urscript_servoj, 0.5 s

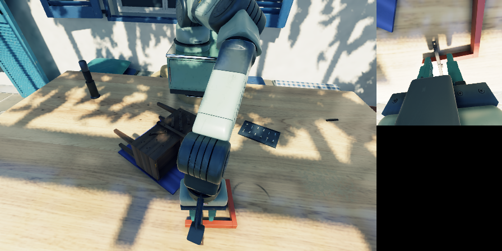R joints -26 80 -42 57 53 60 158, 624 75 44, -1 5 -100, -12 99 5, 32. Camera 816 61 502, -74 -9 -66, -14 99 1
servoj([-0.4577, 1.4011, -0.7320, 0.9875, 0.9269, 1.0426, 2.7503])
rq_move(168)

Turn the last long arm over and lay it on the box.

servoj([-0.4593, 1.4368, -0.7645, 0.9045, 0.8956, 1.0709, 2.8182])
